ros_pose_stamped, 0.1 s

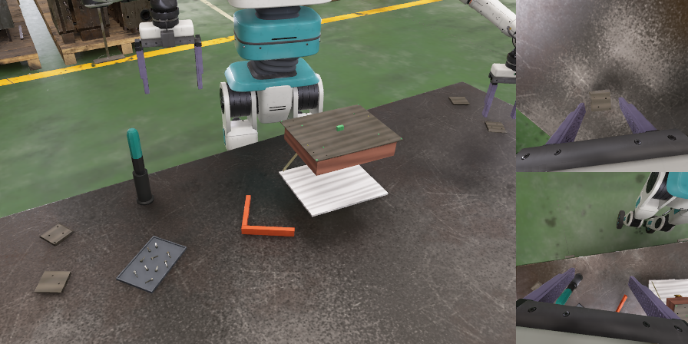R 370 -365 273, 0 0 -100, 0 100 0, 128. L 360 693 60, 0 0 -100, -33 -94 0, 80. Base. Camera 1500 -374 802, -79 17 -59, 21 98 0
right_pose: {position: {x: 0.3703, y: -0.3646, z: 0.2728}, orientation: {x: -0.002, y: -1.000, z: 0.001, w: 0.001}}
right_gripper: {position: 0.1280}
left_pose: {position: {x: 0.3602, y: 0.6932, z: 0.0596}, orientation: {x: -0.986, y: 0.167, z: 0.002, w: 0.001}}
left_gripper: {position: 0.0801}
base: {forward: 0.0000, left: 0.0000, turn_left: 0.000}

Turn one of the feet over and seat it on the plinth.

right_pose: {position: {x: 0.3704, y: -0.3645, z: 0.2728}, orientation: {x: -0.002, y: -1.000, z: 0.001, w: 0.001}}
left_pose: {position: {x: 0.3591, y: 0.6976, z: 0.0486}, orientation: {x: -0.984, y: 0.175, z: 0.002, w: -0.003}}
left_gripper: {position: 0.0741}
